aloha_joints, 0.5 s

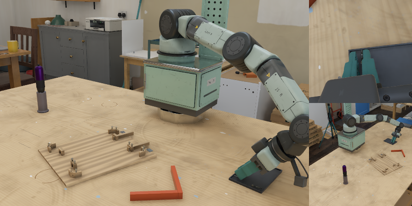R joints -67 93 -31 31 12 95 148, 325 390 26, -4 -67 -74, -100 6 0, 11. Camera 1094 614 485, -78 -53 -33, -57 82 2
[-1.174, 1.630, -0.535, 0.543, 0.213, 1.665, 2.589, 0.12]

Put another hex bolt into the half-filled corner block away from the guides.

[-1.170, 1.639, -0.534, 0.530, 0.214, 1.668, 2.590, 0.12]
